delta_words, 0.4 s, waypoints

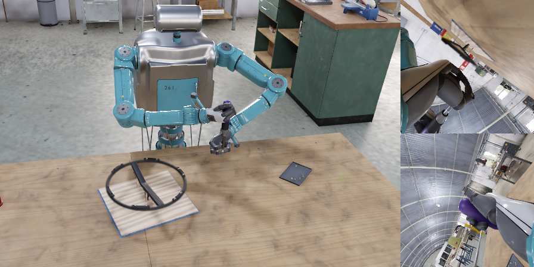R 192 747 1448, 89 -40 22, 24 -1 -97, 0, tips 66 95 78, 21 30 77, 5 28 63. L 145 960 1429, 24 -7 -97, 96 -12 24, 0, tips 19 -41 106, 19 -53 108, 7 -45 63. Base. Camera 1093, 3 52 85, 100 -5 0

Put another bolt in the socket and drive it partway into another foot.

R down 3 tipaway 0t498500502i501501489m501505494 L right 2 away 1 ccw 12t501496498i501504498m500500500 B500500500
